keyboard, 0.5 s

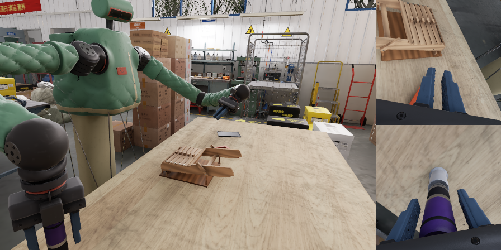R -247 353 341, 0 100 0, 79 0 61, 58. L 159 292 1115, -69 57 -45, -65 -20 73, 12. Camera 1248, 1 29 96, 100 -3 0

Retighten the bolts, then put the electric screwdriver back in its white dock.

R> r80
